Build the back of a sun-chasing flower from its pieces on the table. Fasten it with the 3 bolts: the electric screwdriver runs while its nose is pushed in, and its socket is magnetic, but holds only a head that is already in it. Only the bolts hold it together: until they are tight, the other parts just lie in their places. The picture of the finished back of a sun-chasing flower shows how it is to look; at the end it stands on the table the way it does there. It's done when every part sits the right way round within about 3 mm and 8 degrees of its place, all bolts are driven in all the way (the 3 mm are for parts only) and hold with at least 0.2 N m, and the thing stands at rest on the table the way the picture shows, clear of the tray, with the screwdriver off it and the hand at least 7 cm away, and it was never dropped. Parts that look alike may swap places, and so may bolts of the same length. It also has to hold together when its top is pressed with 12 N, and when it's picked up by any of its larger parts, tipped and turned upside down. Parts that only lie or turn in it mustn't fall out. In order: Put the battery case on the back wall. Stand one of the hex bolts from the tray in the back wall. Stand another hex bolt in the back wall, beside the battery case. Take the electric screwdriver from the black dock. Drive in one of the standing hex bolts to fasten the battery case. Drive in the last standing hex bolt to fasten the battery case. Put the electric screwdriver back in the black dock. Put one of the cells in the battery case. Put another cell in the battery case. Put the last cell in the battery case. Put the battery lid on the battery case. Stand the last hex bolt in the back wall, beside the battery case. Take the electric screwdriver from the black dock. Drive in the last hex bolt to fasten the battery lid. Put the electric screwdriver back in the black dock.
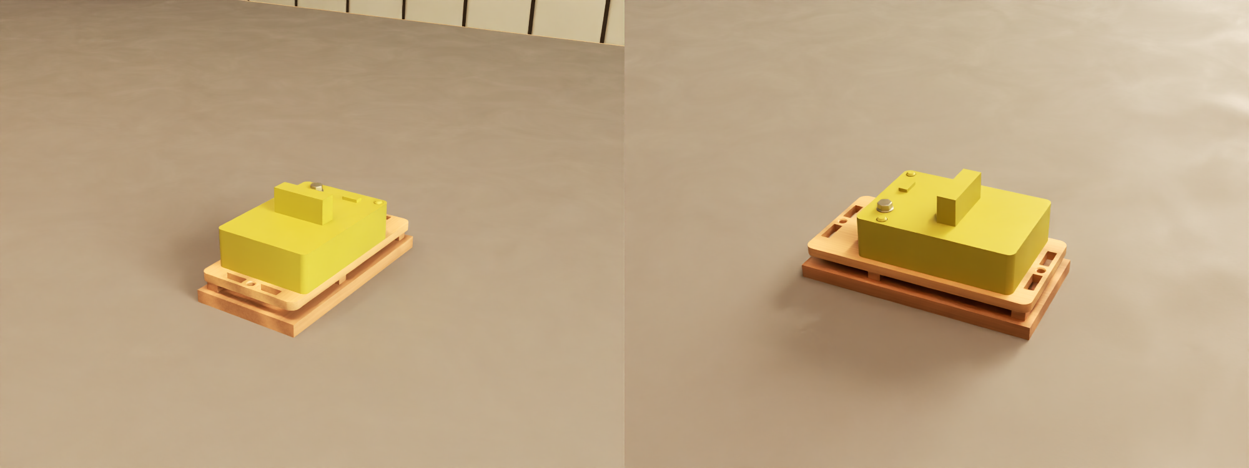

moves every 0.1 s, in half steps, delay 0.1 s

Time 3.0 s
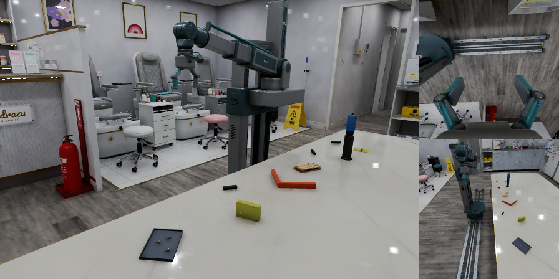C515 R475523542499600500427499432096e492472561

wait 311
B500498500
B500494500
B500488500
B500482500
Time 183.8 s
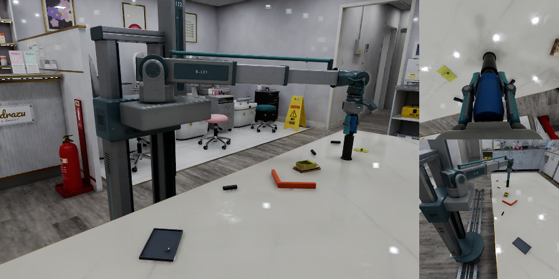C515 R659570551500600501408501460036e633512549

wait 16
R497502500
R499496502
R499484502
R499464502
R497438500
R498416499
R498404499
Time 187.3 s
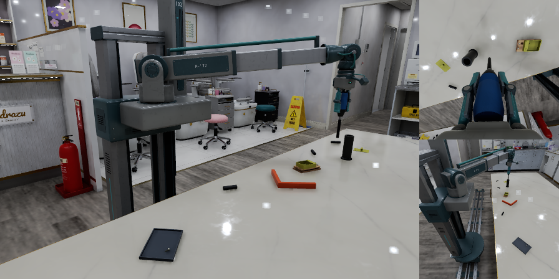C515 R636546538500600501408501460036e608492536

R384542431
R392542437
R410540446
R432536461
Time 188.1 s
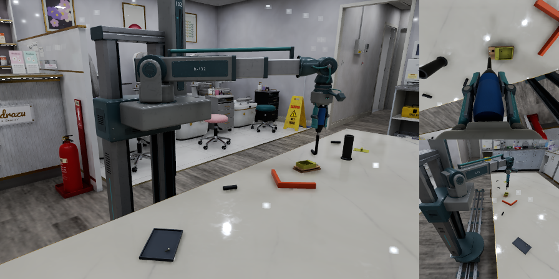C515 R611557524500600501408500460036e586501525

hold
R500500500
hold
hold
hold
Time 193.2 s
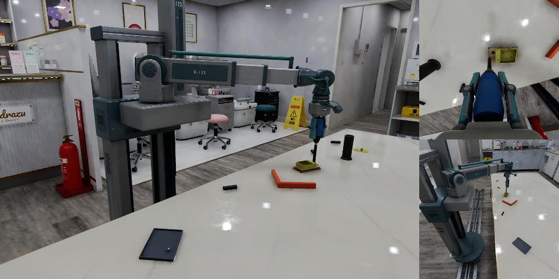C515 R611568525500600500408500460036e586510526

R500490500
R500482500
R500472500
R498458496
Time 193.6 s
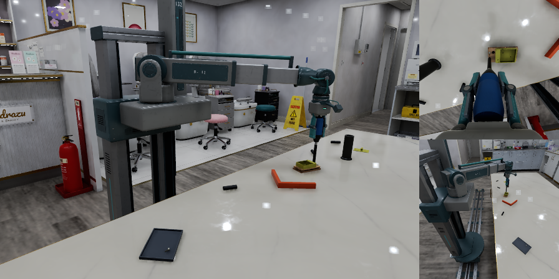C515 R611567525500600500408500460036e586509526

R493448492
R484454482
R471466469
R460482460
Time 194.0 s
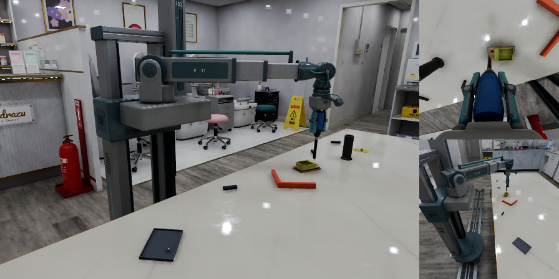C515 R610560523500600500408500460036e584503524

R456496455
R463508460
R476520473
R487524484
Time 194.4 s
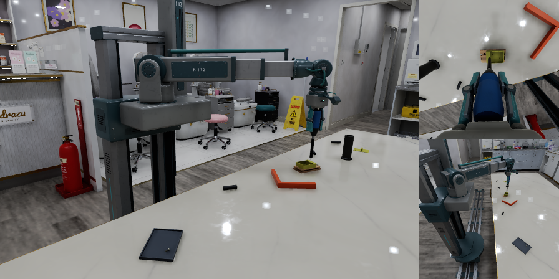C515 R604559517500600501408500460036e579503520

R493522492
R497516498
R498510499
hold
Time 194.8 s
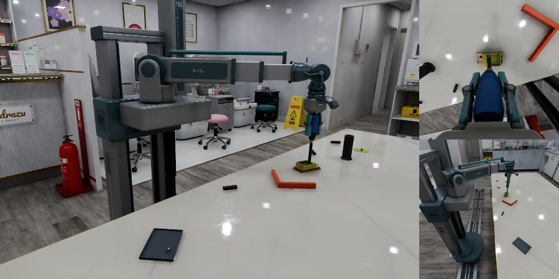C515 R602563515500600500408500460036e577506518

hold
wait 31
R500500500
hold
R499502502
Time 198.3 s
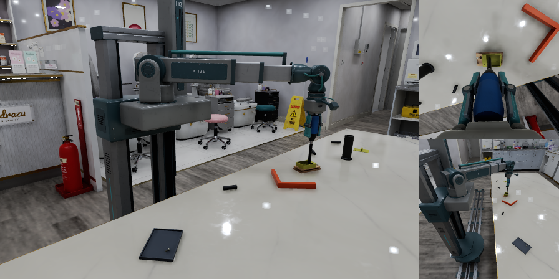C515 R602564515500600500408500460036e577506518

R499504502
R499504502
R500504500
R500504500
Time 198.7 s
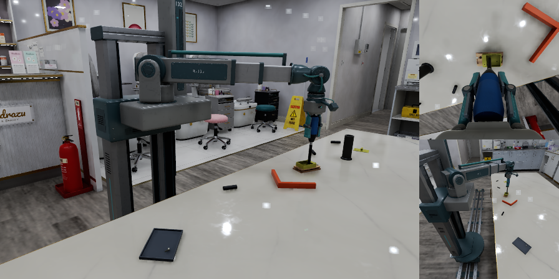C515 R602565516500600500408500460036e577507519

R500504500
R500504500
R500504500
R500504500
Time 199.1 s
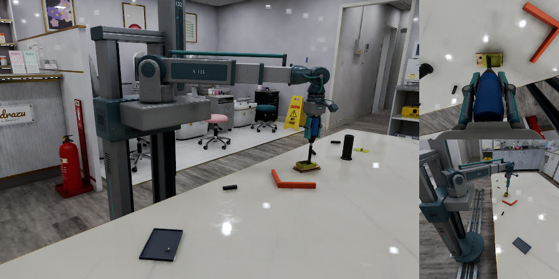C515 R602566515500600500408500460036e577508519

R500504500
hold
R500498500
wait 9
R499504502
R499510502
R499516502
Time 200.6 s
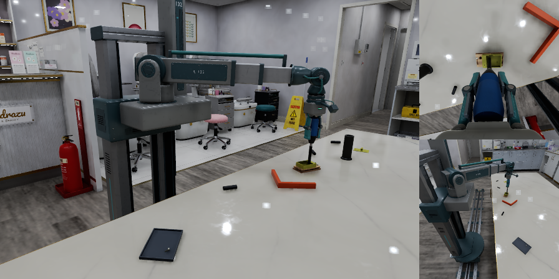C515 R602566516500600500408500460036e577508519

R500520500
R500520500
R501522498
R501524498
